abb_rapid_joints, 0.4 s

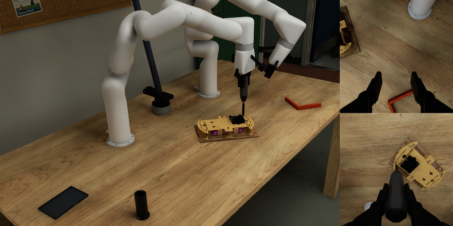R joints 41 21 13 91 -5 67 58, 413 130 222, 1 2 -100, -4 -100 -2, 33. L joints 75 16 -94 122 19 87 1, 400 381 190, -39 -22 -89, -49 87 0, 60. Camera 1227 -1187 815, -63 64 -44, 73 68 -6
T_ROB_R: MoveAbsJ [41.4,21.3,13.3,91.0,-4.8,67.3,57.8], vmax, fine, tool0;
T_ROB_R: g_MoveTo 32.9;
T_ROB_L: MoveAbsJ [75.1,16.1,-93.7,122.1,19.4,87.1,1.3], vmax, fine, tool0;
T_ROB_L: g_MoveTo 59.7;

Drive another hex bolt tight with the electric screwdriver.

T_ROB_R: MoveAbsJ [41.3,21.3,13.3,92.2,-4.8,66.4,57.7], vmax, fine, tool0;
T_ROB_R: g_MoveTo 0.0;
T_ROB_L: MoveAbsJ [75.1,16.0,-93.6,122.1,19.4,87.1,1.3], vmax, fine, tool0;
